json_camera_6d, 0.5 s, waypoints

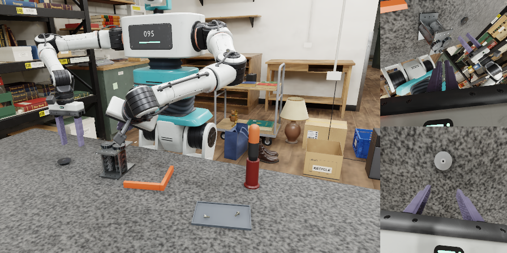R -475 64 1081, 3 95 32, -96 -6 26, 70. L -211 1 843, -39 22 89, -88 -37 -29, 8. Base. Camera 451, -3 -95 -32
{"right": {"position": [-0.475, 0.064, 1.081], "rotation": [-0.266, 0.313, -0.912, -0.964, -0.060, 0.261], "gripper": 0.070}, "left": {"position": [-0.211, 0.001, 0.843], "rotation": [-0.266, 0.901, -0.344, -0.880, -0.373, -0.295], "gripper": 0.008}, "base": [0.000, 0.000, 0.000]}

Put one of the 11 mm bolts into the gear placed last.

{"right": {"position": [-0.475, 0.064, 1.082], "rotation": [-0.273, 0.315, -0.909, -0.962, -0.061, 0.268], "gripper": 0.070}, "left": {"position": [-0.275, 0.009, 0.891], "rotation": [0.097, 0.994, 0.056, -0.889, 0.112, -0.445], "gripper": 0.000}, "base": [0.000, 0.000, -0.001]}
